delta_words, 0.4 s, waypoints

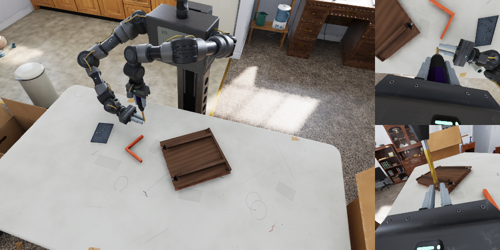R -247 1039 911, 89 6 -45, -45 2 -89, 14. L -234 894 902, 0 100 0, -89 0 45, 33. Base. Camera 1166, 1 76 65, 100 -1 0

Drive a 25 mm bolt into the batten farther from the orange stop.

R left 37 down 6 away 10 tipaway 24 cw 4 tipright 3 close 4 L right 24 down 2 near 17 close 33 B500500500
